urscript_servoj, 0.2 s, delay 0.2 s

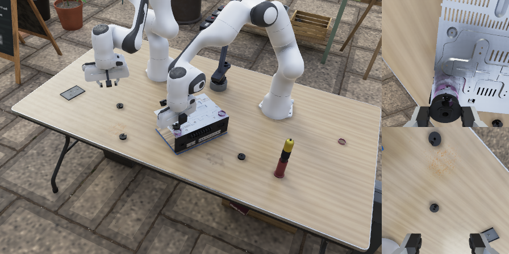R joints -19 -5 17 140 2 44 -43, 532 -371 230, 0 0 -100, 65 -76 0, 56. L joints 66 29 -33 112 22 45 -92, 559 2 152, 0 0 -100, -92 40 0, 36. Camera 1611 505 1215, -68 -28 -68, -42 91 5
servoj([-0.3268, -0.0796, 0.3018, 2.4492, 0.0411, 0.7686, -0.7571]) # right
rq_move(77) # right
servoj([1.1595, 0.5010, -0.5681, 1.9628, 0.3820, 0.7830, -1.6107]) # left
rq_move(140) # left

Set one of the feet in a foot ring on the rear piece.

servoj([1.0920, 0.4951, -0.5173, 1.9700, 0.4674, 0.7780, -1.6972]) # left
rq_move(255) # left
